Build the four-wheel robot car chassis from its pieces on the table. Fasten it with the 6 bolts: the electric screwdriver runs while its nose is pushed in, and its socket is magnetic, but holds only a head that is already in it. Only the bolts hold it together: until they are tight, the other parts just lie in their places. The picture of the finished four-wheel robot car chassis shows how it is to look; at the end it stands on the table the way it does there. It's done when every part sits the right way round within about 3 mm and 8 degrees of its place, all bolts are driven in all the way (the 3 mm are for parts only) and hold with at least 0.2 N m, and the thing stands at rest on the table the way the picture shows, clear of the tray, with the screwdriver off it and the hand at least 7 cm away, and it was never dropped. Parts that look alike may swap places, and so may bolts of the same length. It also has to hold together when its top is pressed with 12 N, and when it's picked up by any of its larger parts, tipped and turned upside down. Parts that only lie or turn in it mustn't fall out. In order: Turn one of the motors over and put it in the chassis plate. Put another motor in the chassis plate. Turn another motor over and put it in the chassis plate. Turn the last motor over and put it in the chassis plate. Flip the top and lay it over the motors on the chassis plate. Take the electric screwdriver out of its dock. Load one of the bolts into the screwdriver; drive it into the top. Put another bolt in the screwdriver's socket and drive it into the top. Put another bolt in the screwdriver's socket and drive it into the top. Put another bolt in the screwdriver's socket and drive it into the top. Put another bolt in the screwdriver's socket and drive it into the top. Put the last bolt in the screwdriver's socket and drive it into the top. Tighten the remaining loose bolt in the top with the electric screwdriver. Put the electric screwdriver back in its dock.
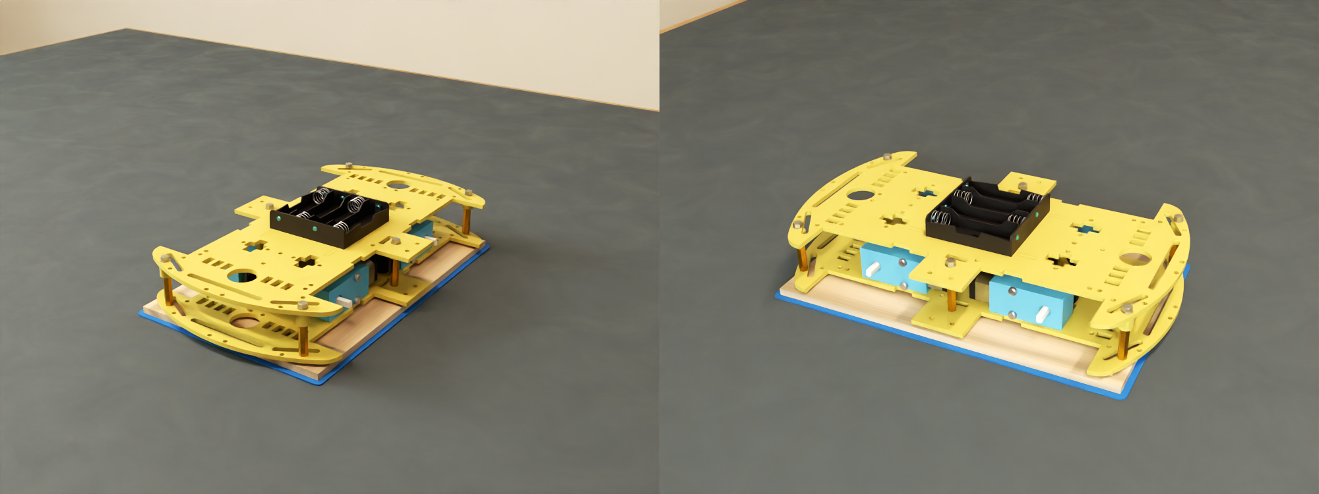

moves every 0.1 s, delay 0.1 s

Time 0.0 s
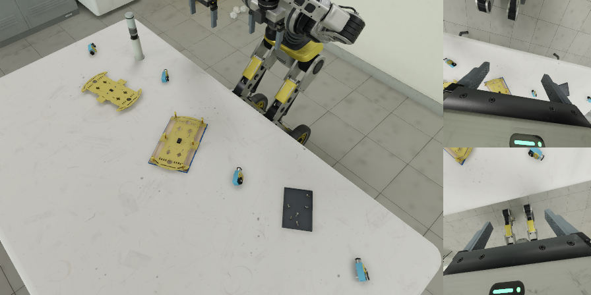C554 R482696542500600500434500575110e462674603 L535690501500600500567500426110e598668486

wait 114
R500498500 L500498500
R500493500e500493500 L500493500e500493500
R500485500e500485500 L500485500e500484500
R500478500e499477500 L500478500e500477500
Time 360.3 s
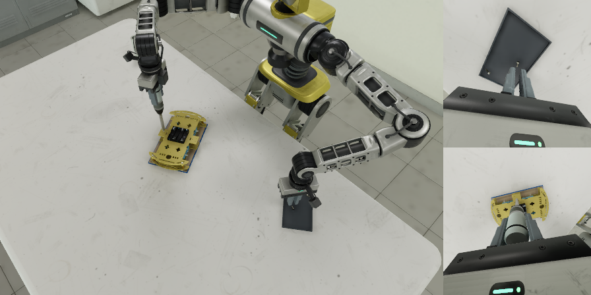C554 R445712454499600500529500596035e442668525 L555762382500600500402500482010e622684394

R501501500 L501508500e497499498
R500502500 L500504500
R500504500 L500502500
R500505500 L500503501
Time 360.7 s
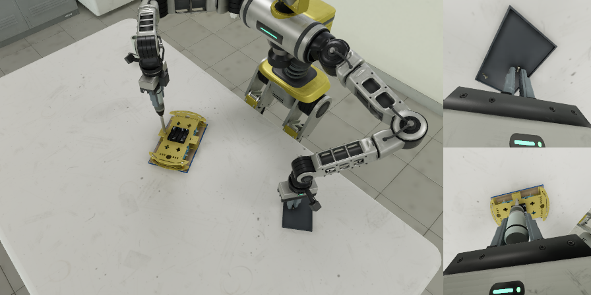C554 R446713453499600500529500596035e442669525 L555765381500600500402500480010e621683394

hold
hold
L500500500500500500497
R500503499 L500500500500500500507
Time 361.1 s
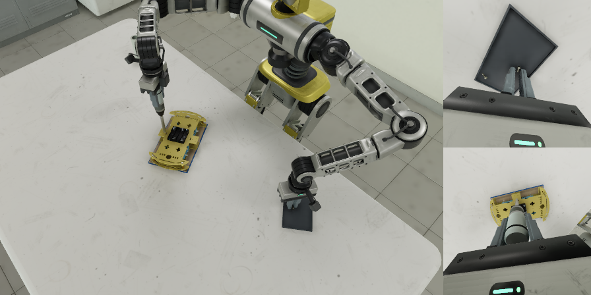C554 R446714454499600500529500596035e442669525 L555766382500600500402500480010e621684394

L500501500500500500497
hold
R499503500
L499501499
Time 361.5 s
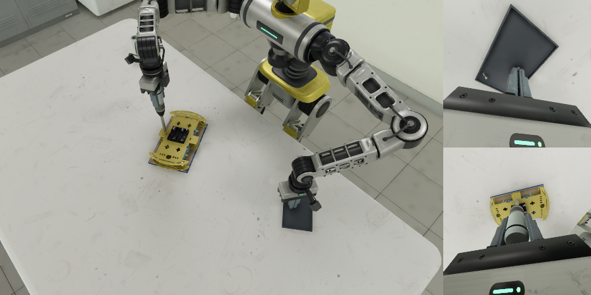C554 R446714453499600500529500596035e442669524 L555766382500600500402500480002e621684394

hold
hold
hold
hold
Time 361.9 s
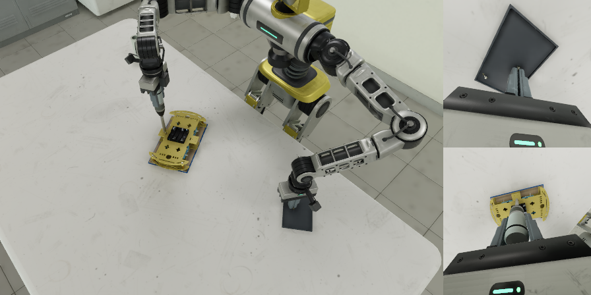C554 R446714453499600500529500596035e442669524 L555766382500600500402500480002e621684394

hold
hold
hold
hold
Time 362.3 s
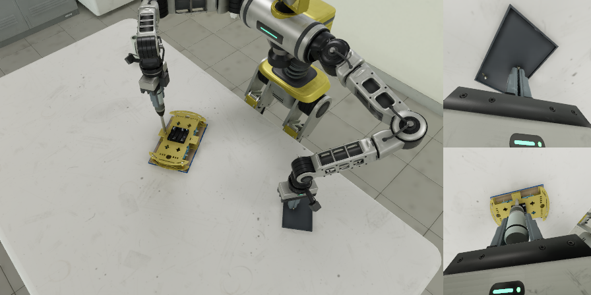C554 R446714453499600500529500596035e442669524 L555766382500600500402500480002e621684394

R499501500
R498499500
R498499500
R499501501
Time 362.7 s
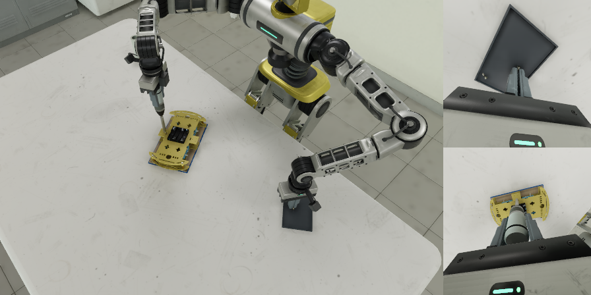C554 R445713453499600500529500596035e442669525 L555766382500600500402500480002e621684394

R501502501
R500504500
R500503500
hold
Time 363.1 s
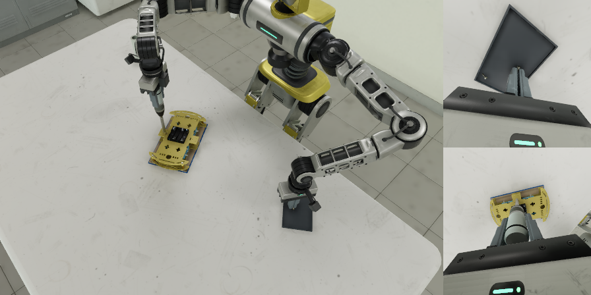C554 R445715454499600500529501596035e442670525 L555766382500600500402500480002e621684394

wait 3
R500501500
R500503500
R500504500
R500504500
R500504500
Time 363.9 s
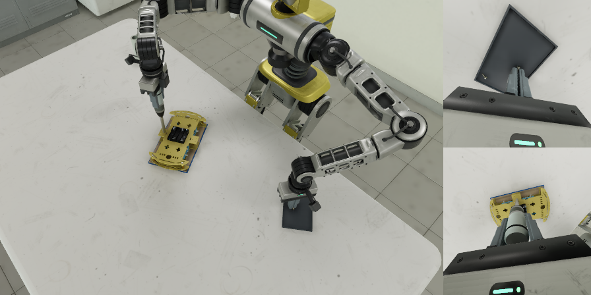C554 R445715454499600500529501596035e442670525 L555766382500600500402500480002e621684394

R500505500
hold
hold
hold
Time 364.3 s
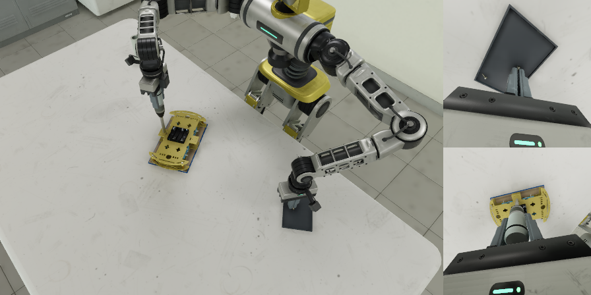C554 R445715454499600500529501596035e442670525 L555766382500600500402500480002e621684394

hold
hold
hold
R500505500 L500500500
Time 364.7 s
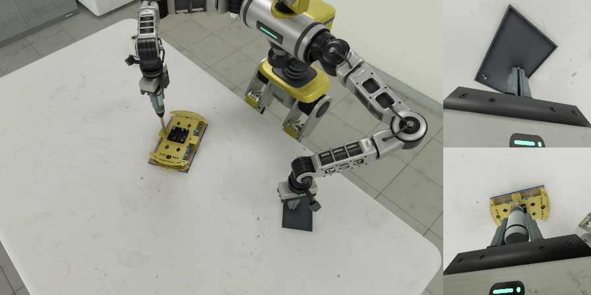C554 R445716454499600500529501596035e442670525 L555766382500600500402500480002e621684394

L500498500
L500494500
L499488499
L500484500500501500500
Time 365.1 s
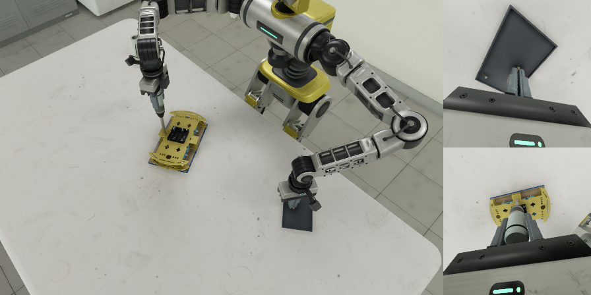C554 R445716454499600500529500596035e442670525 L555765382500600500402500480002e621683394

R500505500 L499480502500502501500
L497479503501504502500
L492482507502510506500
R500505500 L486487513502517511500
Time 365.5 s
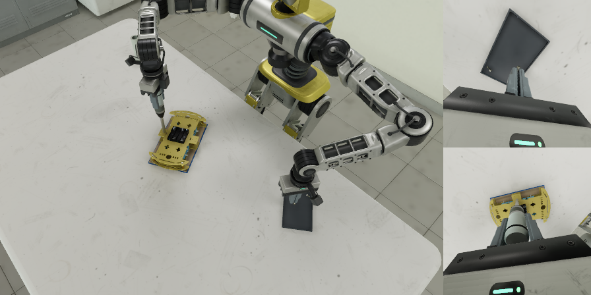C554 R445716454499600500529501596035e442670525 L555757382498600500401498483002e623681395

R500505501 L479493522503524516500
L474496529504530519500
R500506500 L472497530504534522500
L471496529503535524500
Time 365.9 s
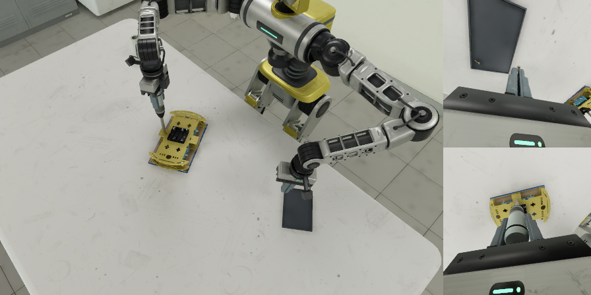C554 R445716454499600500529501596035e442670525 L547753391479597509404477516002e627678397

L470497529500534526500
L469497530497533528500
L469495530494531530500
L470494528492529532500
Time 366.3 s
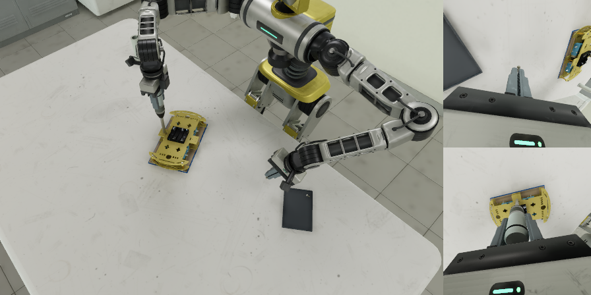C554 R445716454499600500529500596035e442670525 L534751404453584528438447558002e627679397

L472494528491526532500
R500506501 L473494528490524531500
L474494527488521531500
L475494527487518532500e494528502
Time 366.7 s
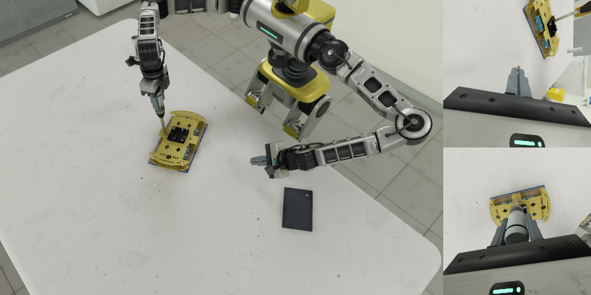C554 R445717454499600500529501596035e442671525 L521748419431558544501440580002e623686395

R500505500 L475494527486515533500
L475495528484514536500
R500506500 L476495526484512535500
L479494524486510531500
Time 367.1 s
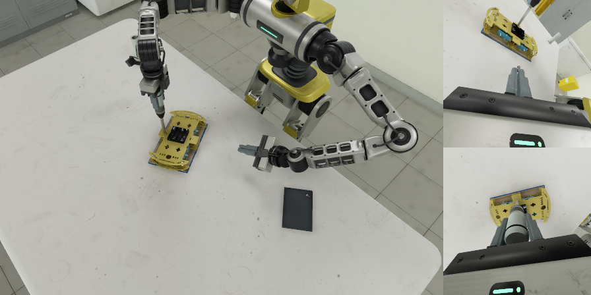C554 R445717454499600500529501596035e442670525 L512746429421534550538464585002e621698398

L483494520488508525500
L488496515492505518500
L492498509495503511500
R500506500 L497499504
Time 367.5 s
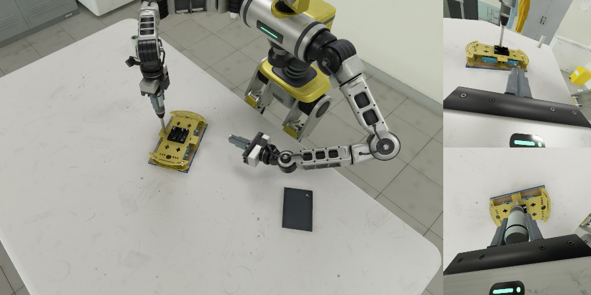C554 R445717454499600500529501596035e442670525 L505744437418511556556496583002e618715405

hold
L500500500
hold
hold
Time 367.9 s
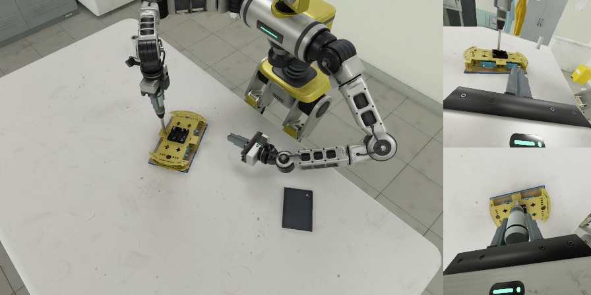C554 R445717454499600500529500596035e442670525 L504743439418509557557500582002e617716406

R500504501
R500502501
R500498501
R500494500
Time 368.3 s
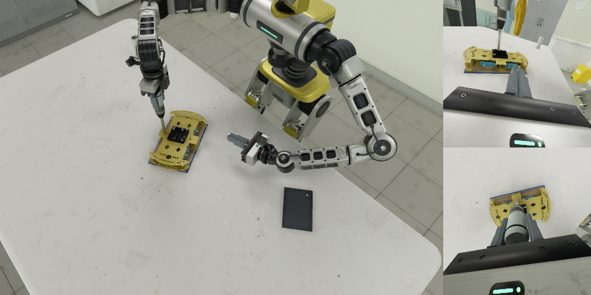C554 R445717454499600500529501596035e442670525 L504743439418509557557500582002e617716406

R500493500
R501490501
hold
hold
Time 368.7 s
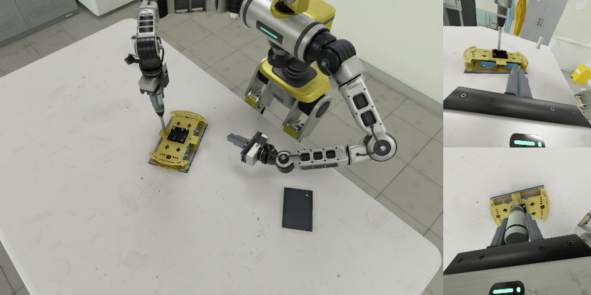C554 R446714454499600500529500596035e442669525 L504743439418509557557500582002e617716406

R500499499
hold
hold
hold
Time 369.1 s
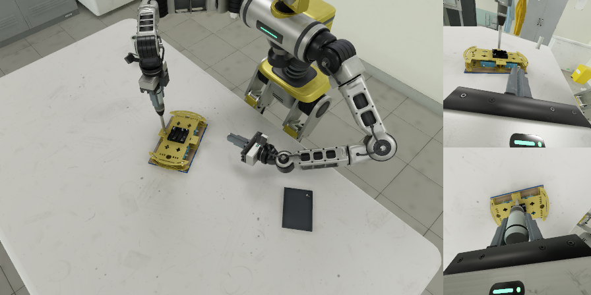C554 R446714454499600500529500596035e442669525 L504743439418509557557500582002e617716406

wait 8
R500496500
R500493500
R504488499
R509485498
R519483496
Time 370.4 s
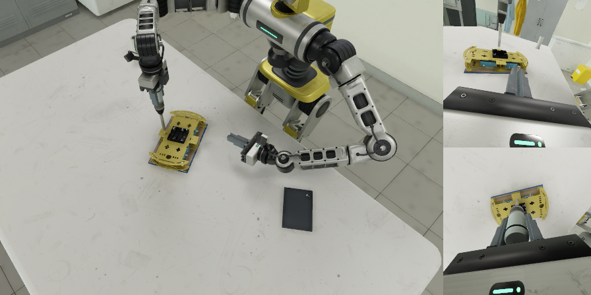C554 R446711454499600500529500596035e442668525 L504743439418509557557500582002e617716406

R529484494
R538486491
R544488488
R547488487e512484479
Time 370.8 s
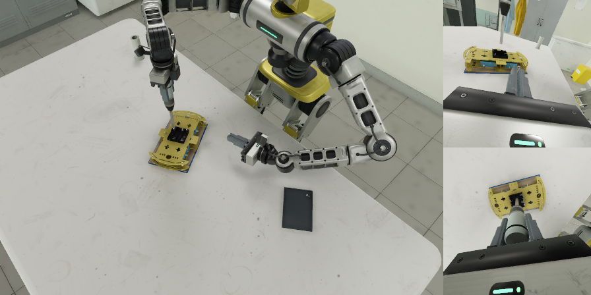C554 R457705451499600500529500596035e444664520 L504743439418509557557500582002e617716406

R547488489
R546488490
R545489490
R545491490
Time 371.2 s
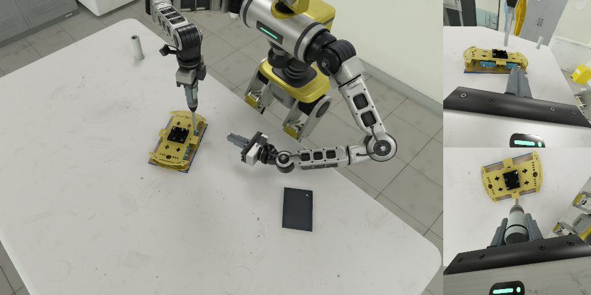C554 R477700445499600500529500596035e449659510 L504743439418509557557500582002e617716406

R545492491
R540494491e518490480
R533495491
R522498493
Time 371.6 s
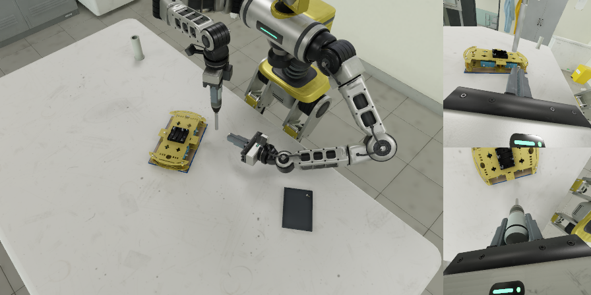C554 R496697441499600500529500596035e457655500 L504743438418509557557500582002e617716406

R513499496
R505500499
hold
hold
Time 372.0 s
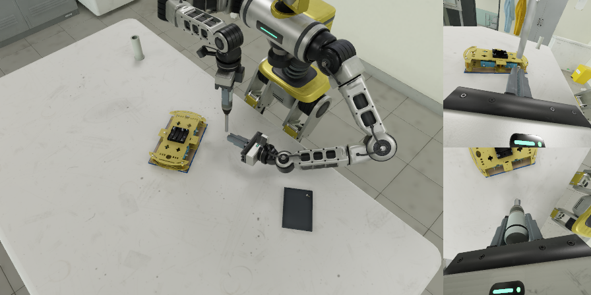C554 R503697439499600500529500596035e461654496 L504743439418509557557500582002e617716406

R500499500
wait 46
R503502500
R506506500
R505508500
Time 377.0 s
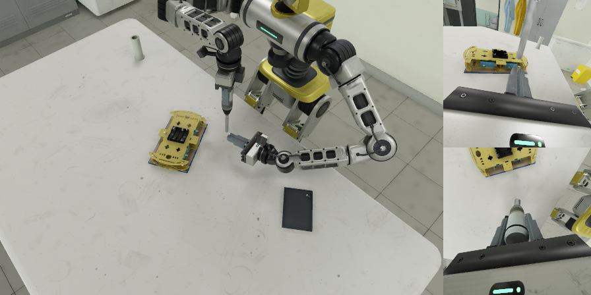C554 R503697439499600500529500596035e461654495 L504743439418509557557500582002e617716406

R503507499
R502506499
R501506499
R500508499 L500498501500501501500
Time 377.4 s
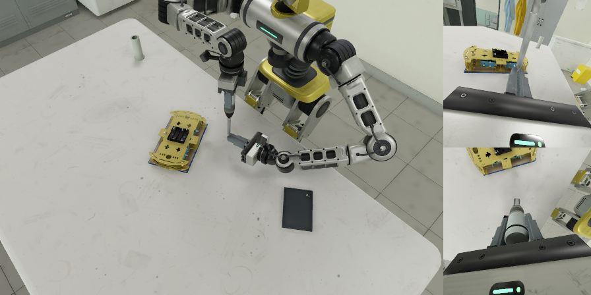C554 R505700438499600500529500596035e461656494 L504744438418510557557500582002e617716406

R499509500
R499507500
R499506501
hold
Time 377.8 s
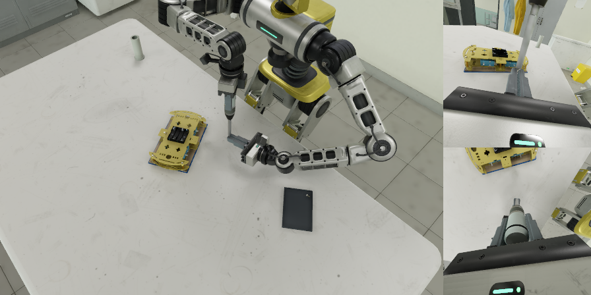C554 R505702438500600500529500596035e461657494 L504744439419510557558500582003e617716406

R499504500
R500504499
R501503499
hold
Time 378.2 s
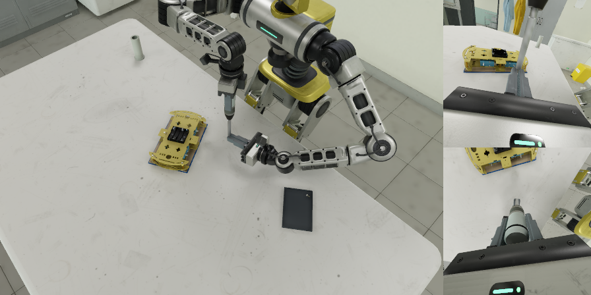C554 R505703438500600500529500596035e461657494 L504744438419510558558500582003e617716406

hold
R500501501
R500498500
R500497500 L499498500
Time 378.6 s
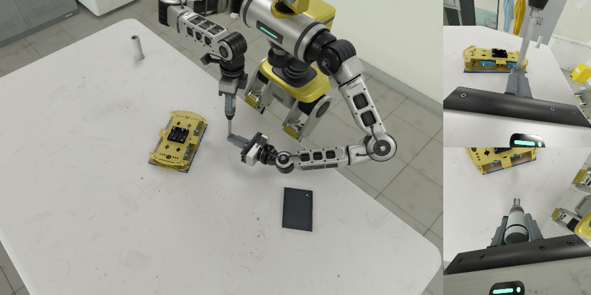C554 R505702438499600500529500596035e461656494 L504744439419510558558500581003e617716406

hold
L500499500
hold
hold
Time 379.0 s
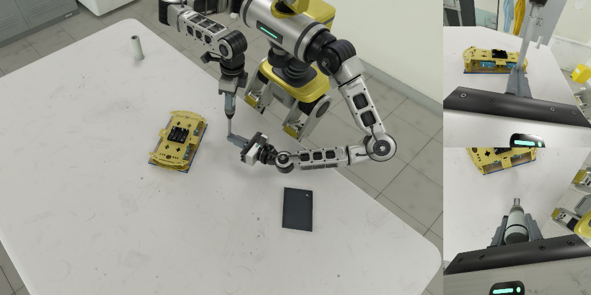C554 R505701438499600500529500596035e461656494 L504744439419509558558500582002e617716406

L500500500500500500508
R500502500
hold
hold
L500499500
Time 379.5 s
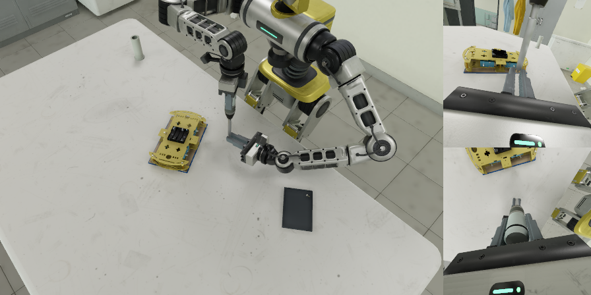C554 R505702438499600500529500596035e461656494 L504744439419510558558500582010e617716406

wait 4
R500498501
R500494501
R500489500
R500488499
R501492499
